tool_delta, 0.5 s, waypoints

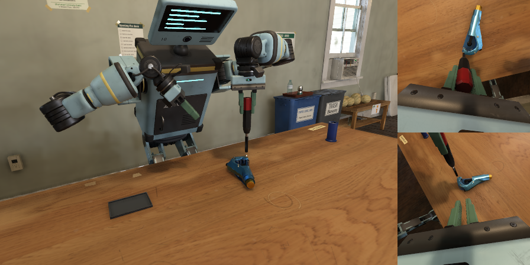R -20 169 751, 64 77 4, 6 1 -100, 12. L 165 168 790, 0 100 0, -100 0 3, 28. Base. Camera 1143, -1 29 96, 100 5 0

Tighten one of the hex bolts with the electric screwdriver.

R500500500 L500500510500500500474 B500500500
